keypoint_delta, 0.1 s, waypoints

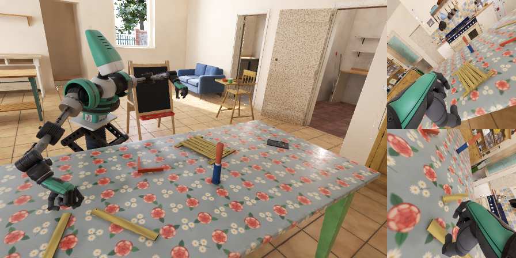R -436 617 632, 8 93 -35, 98 -1 20, 25, tips 17 19 107, 16 75 108, 6 43 74, -10 40 66, -21 39 60. L -64 416 1561, 17 96 -21, -62 27 73, 25, tips 16 -19 106, 17 -74 107, 6 -43 74, -10 -40 66, -21 -39 60. Base. Camera 1424, 2 38 92, 100 -6 0

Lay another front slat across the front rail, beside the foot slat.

R496504491502498500494499498t500500500i500500500m500500500r500500500l500500500 L500500500502500498497502504t500500500i500500500m500500500l500500499 B500499500
